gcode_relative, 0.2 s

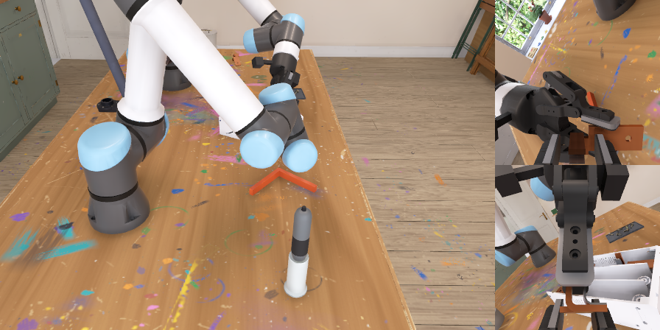R 441 -181 904, -23 95 -19, 87 11 -48, 26. L 459 -156 946, -22 -79 -57, -45 60 -66, 33. Camera 396 -1186 1437, -1 83 -56, 100 1 0

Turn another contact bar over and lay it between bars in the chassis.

T1 G91 G1 X0.0 Y0.0 Z0.0 A0.0 B0.0 C0.0 S0.3
T2 G91 G1 X0.6 Y-1.2 Z-1.0
